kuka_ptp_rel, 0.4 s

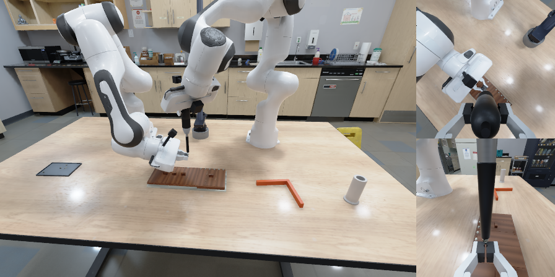R joints -8 29 34 143 103 58 9, 388 -12 101, -8 97 -23, 100 8 0, 2. L joints 39 -5 -2 132 36 64 -118, 390 2 297, -38 -38 -84, -70 71 0, 33. Camera 1050 144 532, -88 -8 -46, -9 100 -1

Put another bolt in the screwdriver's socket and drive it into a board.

R: GRIP(4.4)
L: PTP_REL {A1 0.02, A2 0.50, A3 0.06, A4 0.35, A5 0.30, A6 -0.71, A7 -0.52}
L: GRIP(1.4)
